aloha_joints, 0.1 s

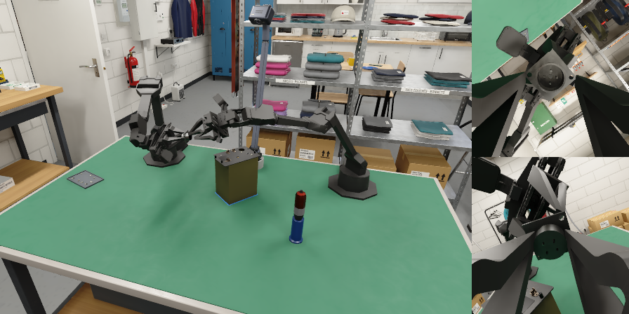R joints 17 11 107 109 80 -102, 427 -158 1071, 2 98 20, 94 5 -33, 24. L joints 51 38 38 38 47 -84, 424 -117 1085, 16 -91 -39, 76 -14 63, 42. Camera 1341 318 1507, -85 -26 -45, -29 96 0
[0.882, 0.656, 0.664, 0.669, 0.821, -1.465, 0.63, 0.300, 0.192, 1.871, 1.907, 1.396, -1.781, 0.37]

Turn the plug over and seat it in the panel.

[0.885, 0.676, 0.633, 0.658, 0.827, -1.449, 0.63, 0.300, 0.192, 1.871, 1.907, 1.396, -1.781, 0.29]
